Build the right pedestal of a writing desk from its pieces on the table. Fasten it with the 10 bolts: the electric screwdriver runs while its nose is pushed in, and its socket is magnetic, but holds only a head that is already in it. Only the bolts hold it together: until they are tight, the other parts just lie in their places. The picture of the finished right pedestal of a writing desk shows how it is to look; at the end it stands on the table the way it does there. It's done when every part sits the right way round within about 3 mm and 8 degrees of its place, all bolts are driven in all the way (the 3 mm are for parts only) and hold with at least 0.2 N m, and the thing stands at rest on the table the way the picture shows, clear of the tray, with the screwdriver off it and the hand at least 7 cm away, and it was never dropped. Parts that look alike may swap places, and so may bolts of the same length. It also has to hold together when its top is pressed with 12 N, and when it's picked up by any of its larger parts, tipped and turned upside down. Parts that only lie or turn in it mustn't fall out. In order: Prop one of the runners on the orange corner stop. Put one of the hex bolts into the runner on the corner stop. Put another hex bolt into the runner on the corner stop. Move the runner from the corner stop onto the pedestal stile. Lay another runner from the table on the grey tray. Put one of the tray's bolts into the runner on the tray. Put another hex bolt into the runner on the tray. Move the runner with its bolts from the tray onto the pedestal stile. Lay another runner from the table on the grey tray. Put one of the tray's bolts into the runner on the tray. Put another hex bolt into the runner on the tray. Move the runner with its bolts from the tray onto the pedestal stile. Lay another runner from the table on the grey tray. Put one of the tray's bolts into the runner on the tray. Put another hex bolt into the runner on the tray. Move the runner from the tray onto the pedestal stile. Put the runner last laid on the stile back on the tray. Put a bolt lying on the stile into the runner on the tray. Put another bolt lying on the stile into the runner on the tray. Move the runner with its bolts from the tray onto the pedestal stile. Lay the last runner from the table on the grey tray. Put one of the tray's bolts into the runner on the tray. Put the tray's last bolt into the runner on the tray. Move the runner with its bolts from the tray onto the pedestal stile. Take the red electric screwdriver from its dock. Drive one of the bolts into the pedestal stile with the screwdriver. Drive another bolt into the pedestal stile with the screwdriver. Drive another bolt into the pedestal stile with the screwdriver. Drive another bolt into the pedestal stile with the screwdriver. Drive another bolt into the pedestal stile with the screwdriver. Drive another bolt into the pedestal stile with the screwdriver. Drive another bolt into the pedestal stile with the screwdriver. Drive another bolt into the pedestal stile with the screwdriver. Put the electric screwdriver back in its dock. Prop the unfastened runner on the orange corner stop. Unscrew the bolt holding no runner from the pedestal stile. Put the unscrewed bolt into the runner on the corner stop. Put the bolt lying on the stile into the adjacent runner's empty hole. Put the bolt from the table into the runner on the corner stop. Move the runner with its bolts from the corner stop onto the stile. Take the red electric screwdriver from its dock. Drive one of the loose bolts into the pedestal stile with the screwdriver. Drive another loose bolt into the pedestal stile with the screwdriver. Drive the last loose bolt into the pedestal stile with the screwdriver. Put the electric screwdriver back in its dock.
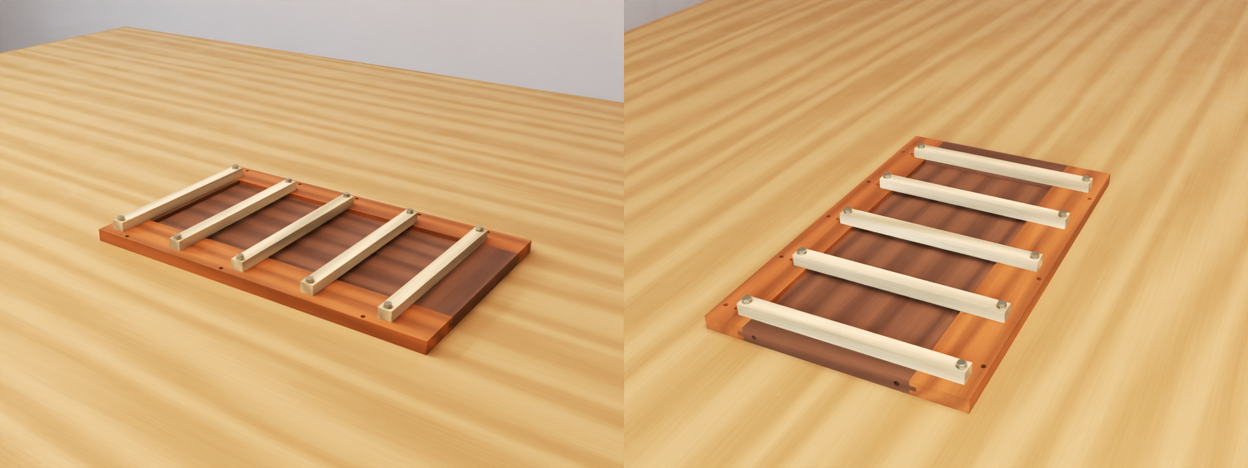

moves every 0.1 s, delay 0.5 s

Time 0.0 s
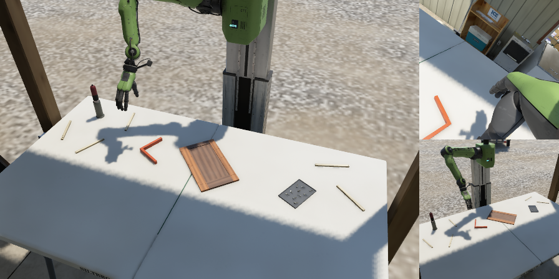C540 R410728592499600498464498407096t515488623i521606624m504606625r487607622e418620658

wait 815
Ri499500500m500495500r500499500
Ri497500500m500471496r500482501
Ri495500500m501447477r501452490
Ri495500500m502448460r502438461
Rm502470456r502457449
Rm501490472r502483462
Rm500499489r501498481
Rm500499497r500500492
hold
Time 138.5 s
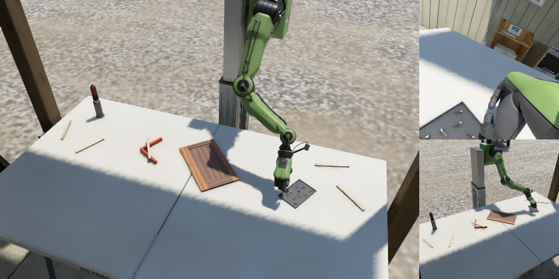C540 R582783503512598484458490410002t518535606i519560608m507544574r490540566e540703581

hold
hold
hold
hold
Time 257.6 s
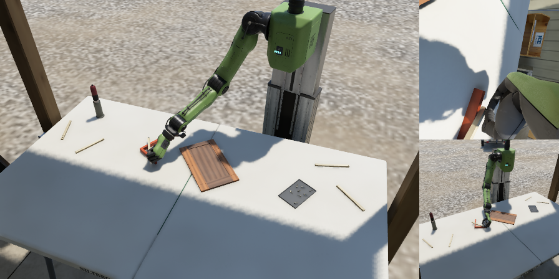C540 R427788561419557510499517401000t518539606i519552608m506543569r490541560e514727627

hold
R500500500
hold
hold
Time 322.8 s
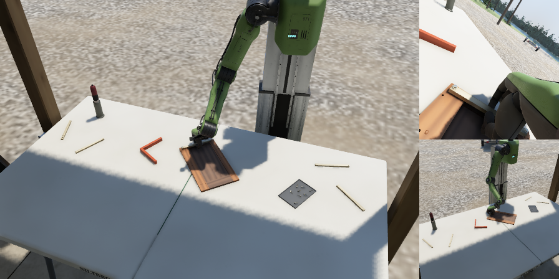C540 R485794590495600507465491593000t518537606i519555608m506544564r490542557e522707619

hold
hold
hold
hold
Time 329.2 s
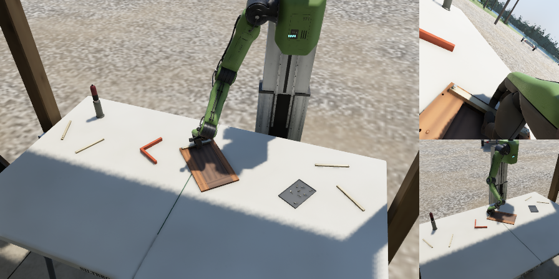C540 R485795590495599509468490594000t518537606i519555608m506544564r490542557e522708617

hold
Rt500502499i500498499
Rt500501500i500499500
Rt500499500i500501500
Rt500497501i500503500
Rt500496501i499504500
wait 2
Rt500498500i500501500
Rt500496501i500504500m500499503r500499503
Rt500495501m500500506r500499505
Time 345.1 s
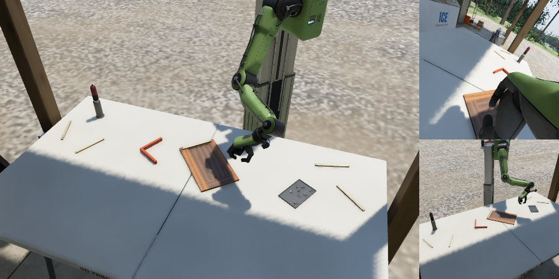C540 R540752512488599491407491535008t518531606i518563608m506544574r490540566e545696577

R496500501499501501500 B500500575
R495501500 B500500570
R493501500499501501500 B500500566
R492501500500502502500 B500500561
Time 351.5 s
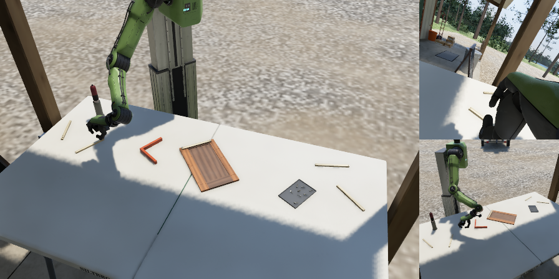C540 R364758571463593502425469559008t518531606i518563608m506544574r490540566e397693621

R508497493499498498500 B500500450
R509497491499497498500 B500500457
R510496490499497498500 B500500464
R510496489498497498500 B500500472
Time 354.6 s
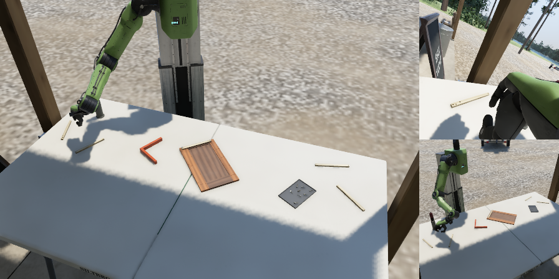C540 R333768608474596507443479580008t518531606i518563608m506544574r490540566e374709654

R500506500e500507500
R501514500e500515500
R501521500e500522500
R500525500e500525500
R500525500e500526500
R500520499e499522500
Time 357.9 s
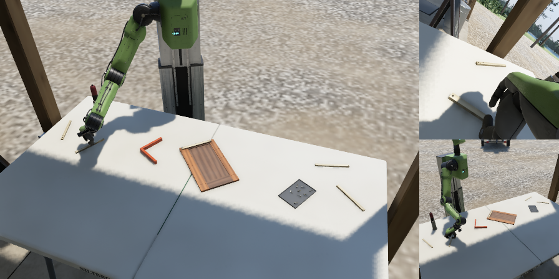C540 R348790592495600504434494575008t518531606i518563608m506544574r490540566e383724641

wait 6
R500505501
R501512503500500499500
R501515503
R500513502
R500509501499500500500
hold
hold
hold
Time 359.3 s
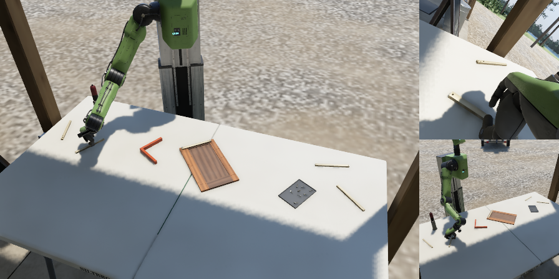C540 R348793593496600504434494575008t518531606i518563608m506544574r490540566e384725641

hold
hold
hold
R501501500
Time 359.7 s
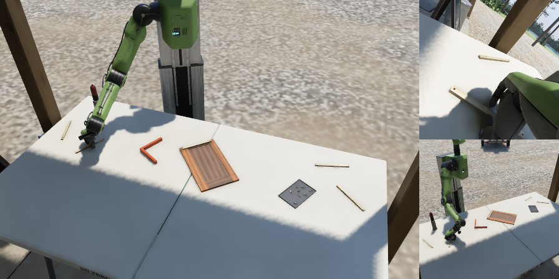C540 R348796593497600503434496575008t518531606i518563608m506544574r490540566e385725641

hold
R500501500
R500501500
R500501500
R500501500
R500501500
hold
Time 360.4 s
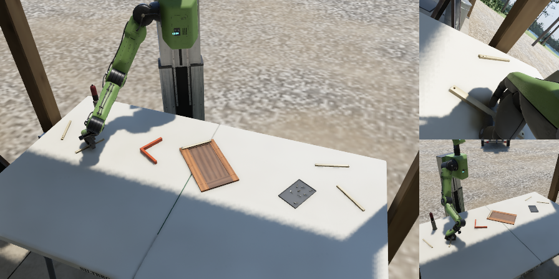C540 R348796594497600503434496575008t518531606i518563608m506544574r490540566e385725641

R500501500
R500502500500500500500
hold
R500500500
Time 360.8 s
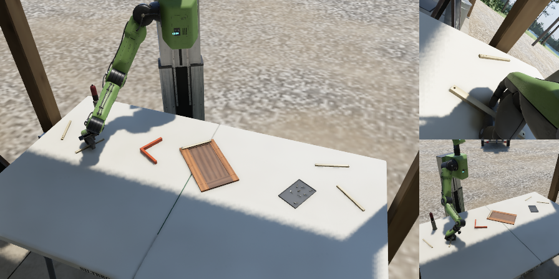C540 R348797594497600503434496575008t518531606i518563608m506544574r490540566e385725641

Ri499500500
hold
hold
hold
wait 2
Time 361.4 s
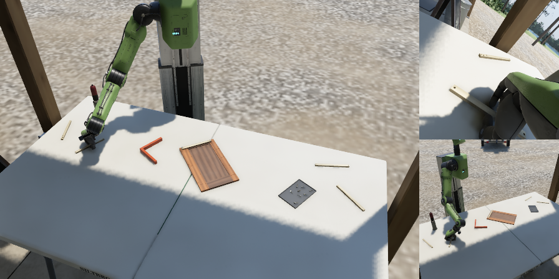C540 R348797594497600503434496575008t518531606i518563608m506544574r490540566e385725641

R501500500t499500500
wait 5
Ri500499500
hold
hold
Rt500503500i500497500
Rt501505500i501495500
R500501500
Rt500503500i500495500
Rt500498500i499500500
Rt500499499i500498499m500500499r500500499
Rt501501498i501497498m500500497r500500497
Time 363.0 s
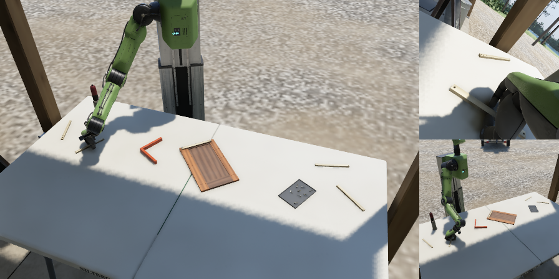C540 R348797594497600503434496575006t517532606i518561608m506544574r490540566e385725641

R500501500
Rt500503499m500500497r500500497
Ri500497500m500500497r500500497
Rm500500497
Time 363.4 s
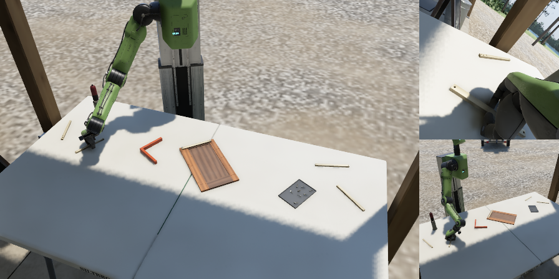C540 R348797594497600503434496575002t517534606i518558608m506544574r490540566e385725641

Rt500503499m500500497r500501497
R500500500t500504499m500500497
R500495500501500500500i500497499m500500497r500501498
R500489500501500501500i501496499m500501498r500501498
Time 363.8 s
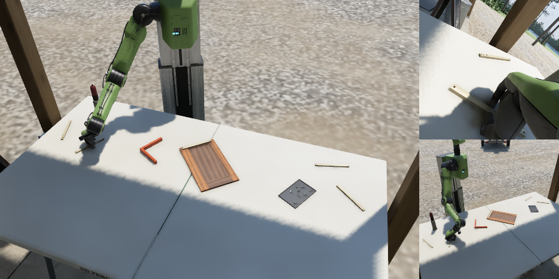C540 R348797594497600503434496575001t518535605i519557607m506544570r490540562e385725641

R500485500501500501500i501496498
R501486501501500501500r500501499
R501491500
R500496500
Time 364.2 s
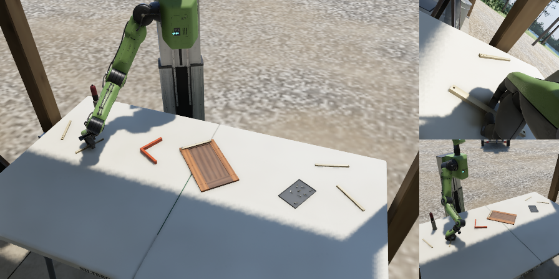C540 R348797594497600503434496575001t517535606i518557608m507544566r490541559e385725641

R500499500500500500500
hold
hold
hold
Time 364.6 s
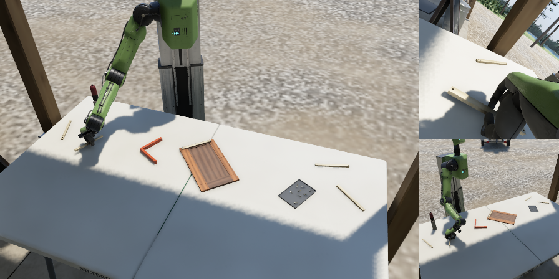C540 R348791594495600505434493575001t517535606i519557608m507545565r490542557e384725642

hold
hold
hold
Rt501504499
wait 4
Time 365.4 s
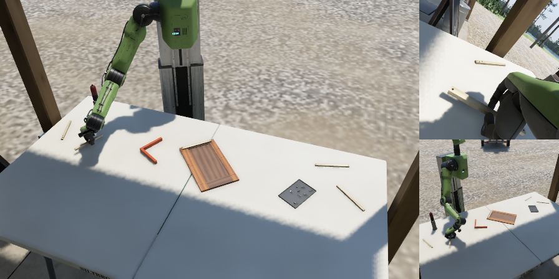C540 R348791594495600505434493575001t517535606i519557608m507545565r490542557e383725642

hold
hold
hold
hold
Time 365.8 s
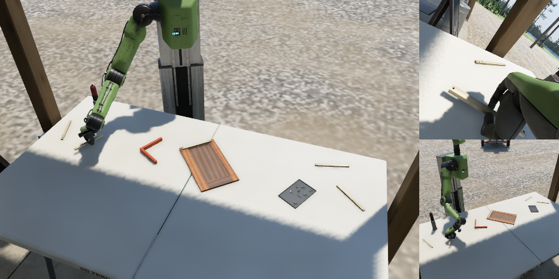C540 R348791594495600505434493575001t518535606i519557608m507545565r490542557e383725642

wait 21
R500496499
R502488498500501501500
R505479494499502502500
R510472490495501503500
R515469487491499504500
R517475486487497504500
R517483486484495504500
R515490488483493503500
R513494489483492502500
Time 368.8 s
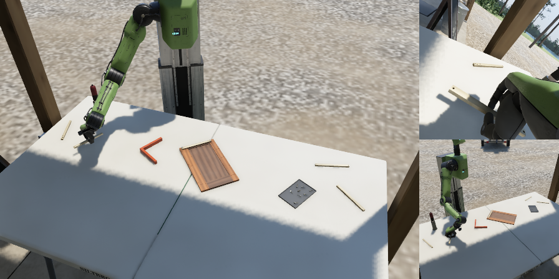C540 R349785592493600503435493576001t518535606i519557608m507545565r490542557e382724643

R512496489484491501500
R513498489484491500500
R513499490483491500500
R513500490483491499500
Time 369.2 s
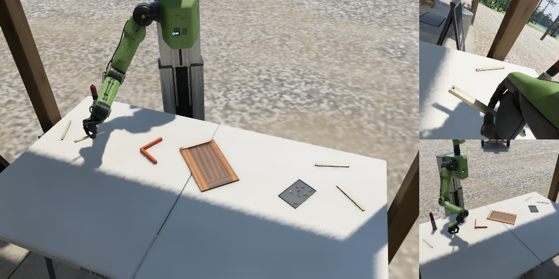C540 R356775585487597482431505572001t518535606i519557608m507545565r490542557e381727650

R514500489484492498500
R516500489484493496500
R517501489483493495500
R517502488483493494500
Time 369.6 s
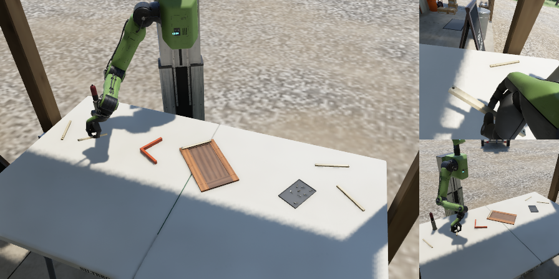C540 R361773579490590457422520559001t518535606i519557608m507545565r490542557e379728660

R518502487483494493500
R520502487484496491500
R521501487485497490500
R521501487485498490500
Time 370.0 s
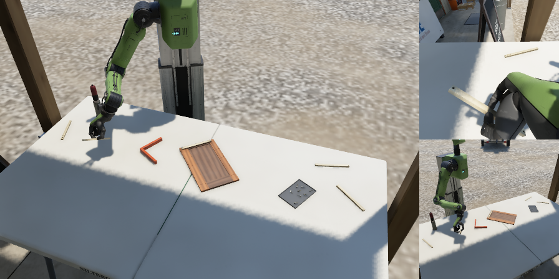C540 R368772573500576435417536543001t518535606i519557608m507545565r490542557e378728668

R521502487485499489500
R521502488486499488500
R519501489488500488500
R517500490490501489500
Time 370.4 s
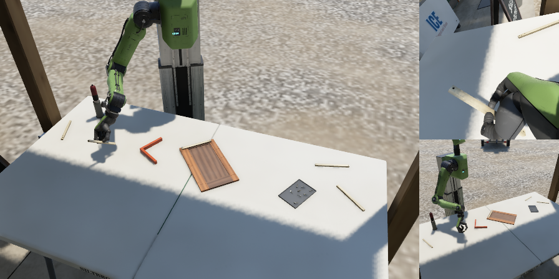C540 R376772567513557419420554525001t518535606i519557608m507545565r490542557e380730673

R514499492493501492500
R509500495496501495500
R504500498
hold
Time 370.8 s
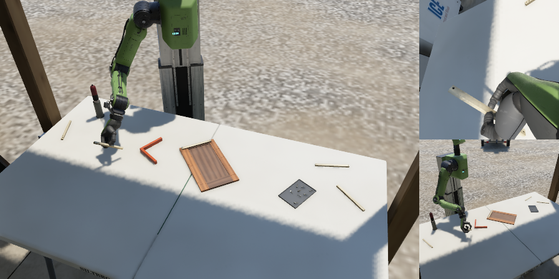C540 R386772561523536409431571511001t518535606i519557608m507545565r490542557e384732674

hold
hold
hold
hold
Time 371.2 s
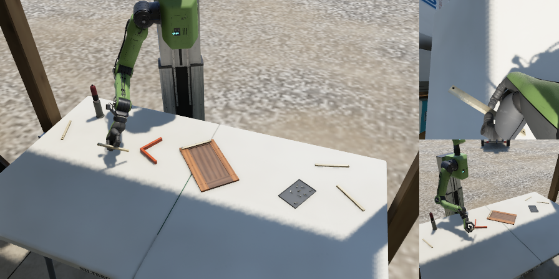C540 R391772557524525406439579505001t518535606i519557608m507545565r490542557e387734674

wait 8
Rt501503499
hold
hold
hold
hold
hold
hold
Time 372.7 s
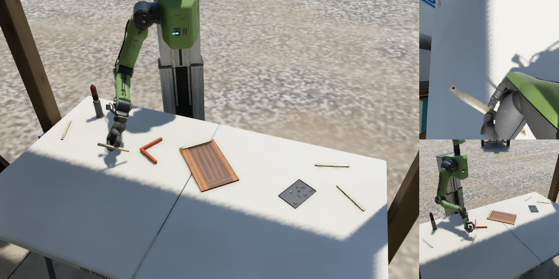C540 R391772557524525406439579505001t518535606i519557608m507545565r490542557e387734674

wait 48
Rt500503498
hold
Ri501496498
hold
hold
hold
hold
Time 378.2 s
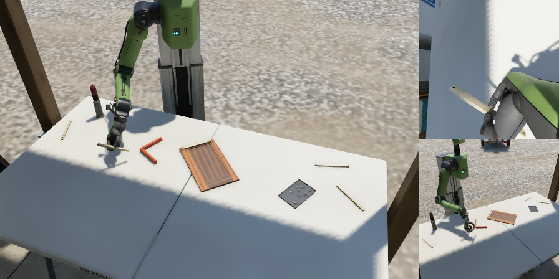C540 R391772557524525406439579505001t518535606i519557608m507545565r490542557e387734674

hold
hold
hold
hold
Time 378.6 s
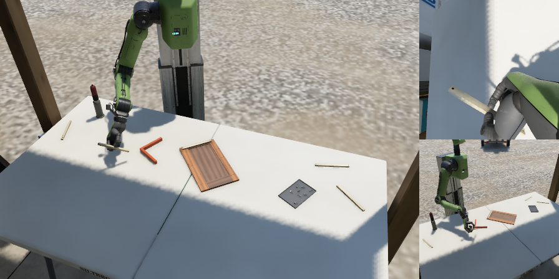C540 R391772557524525406439579505001t518535606i519556608m507545565r490542557e387734674

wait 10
Rt501503499
hold
hold
hold
hold
hold
hold
hold
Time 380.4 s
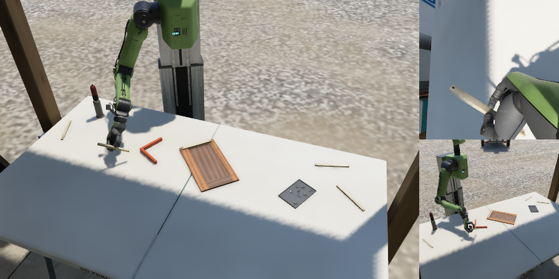C540 R391772557524525406439579505001t518535606i519556608m507545565r490542557e387734674

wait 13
Ri500496497
hold
hold
Ri501496498
hold
hold
hold
hold
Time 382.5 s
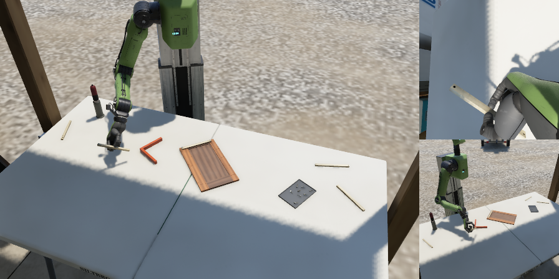C540 R391772557524525406439579505001t518534606i519556607m507545565r490542557e387734674

Rt500504499
hold
R498500498501500501500
R495500494502500503500
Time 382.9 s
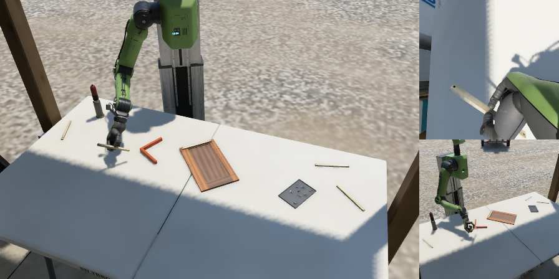C540 R391772557524525406439579505001t519534606i519556607m507545565r490542557e387734674

R490500490505500506500
R485499487507500509500
R481498484509501510500
R478497482511502510500
R478496482513502510500
R477496482514502509500
